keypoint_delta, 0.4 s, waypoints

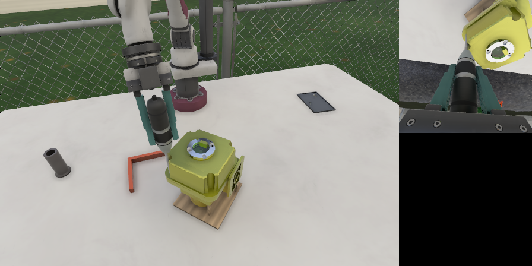R -84 296 336, 15 91 -39, 95 -3 30, 35. Camera 561, -2 65 76, 100 4 0

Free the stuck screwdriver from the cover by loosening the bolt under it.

R499496500535499511468501489
